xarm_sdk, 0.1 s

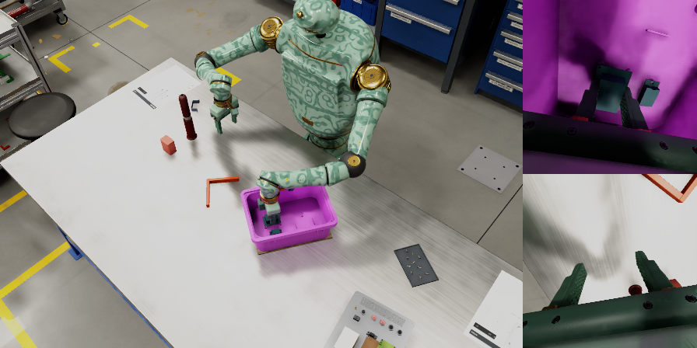R 432 -189 172, 0 0 -100, 100 0 0, 70. L 577 184 37, 0 1 -100, 55 84 0, 30. Base. Camera 1294 934 1521, -43 -48 -76, -69 72 -6
right.set_servo_cartesian([431.7, -189.2, 171.9, 180.0, 0.2, 90.1])
right.set_gripper_position(543)
left.set_servo_cartesian([576.5, 183.6, 37.1, 179.8, -0.2, 146.8])
left.set_gripper_position(230)
base.move(0.0, 0.0, 0.0)

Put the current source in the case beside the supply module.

left.set_servo_cartesian([576.0, 184.6, 34.5, 179.8, -0.2, 146.8])
left.set_gripper_position(150)
